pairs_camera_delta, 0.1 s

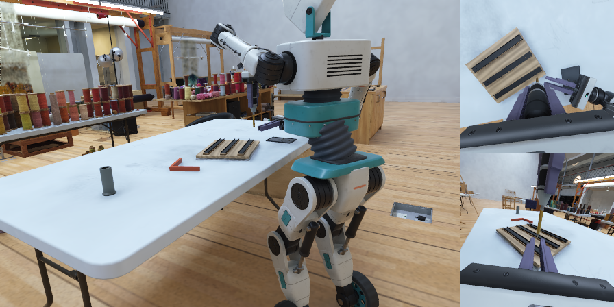R 165 -134 1656, -87 31 -39, -47 -21 86, 13. L 119 -252 1602, 5 96 27, 62 -24 75, 37. Base. Camera 409, -5 -96 -26

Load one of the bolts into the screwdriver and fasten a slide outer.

R: position x=+0 y=+0 z=+0 | L: position x=+0 y=-1 z=-1 grip=-27 | base forward=+0 left=+0 turn_left=+0.0
